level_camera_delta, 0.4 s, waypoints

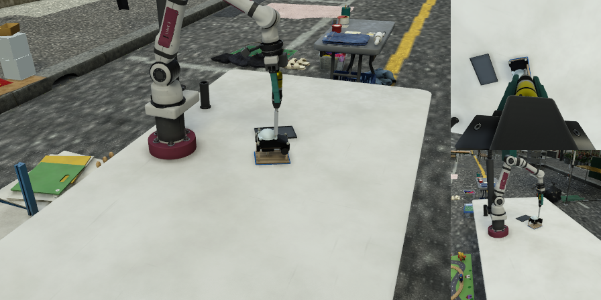R 145 541 1350, 14 99 -3, -26 0 -97, 31. Camera 1535, -2 47 88, 100 4 0

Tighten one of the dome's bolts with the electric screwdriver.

R500504500500500500470
